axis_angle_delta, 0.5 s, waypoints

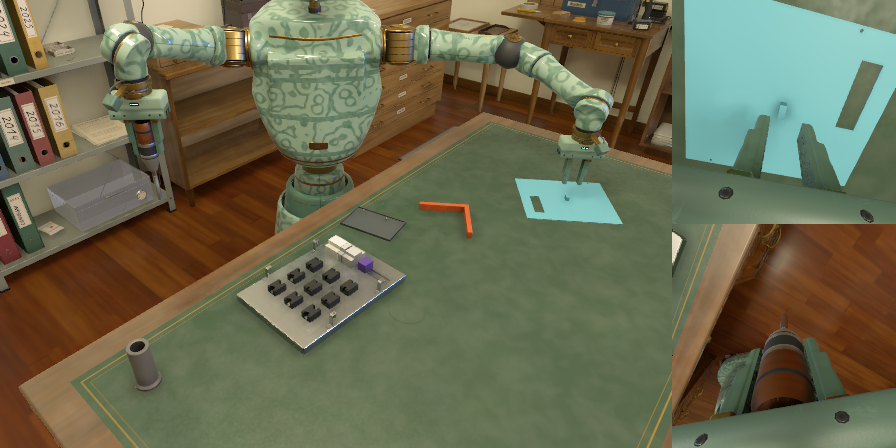R 603 -363 285, 1 0 -100, 0 -100 0, 38. L 408 694 69, 0 0 -100, -17 -99 0, 28. Base. Camera 1620 5 775, -82 3 -57, 4 100 -1

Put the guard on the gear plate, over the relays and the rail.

right position: 0.0 0.0 0.1; gripper: 2.8
left position: -0.3 0.2 -5.0; rotation: -0.09 -0.99 0.06 0.4; gripper: 3.1
base: 0.0 0.0 0.0
